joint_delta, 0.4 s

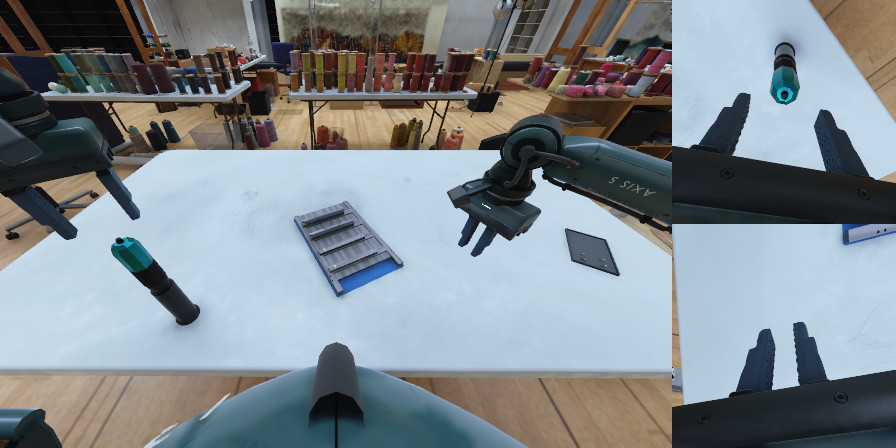R joints 85 60 -77 112 -89 99 -66, 419 -270 154, 0 -1 -100, 89 46 -1, 19. L joints 115 73 -86 116 -70 111 -99, 350 330 281, 1 0 -100, -56 83 0, 62. Torso joints 311. Base. Head 0 42. Camera 113 0 485, 74 0 -67, 0 -100 0

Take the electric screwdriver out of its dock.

R495501497501495494500500 L442539461557441423490487 T505
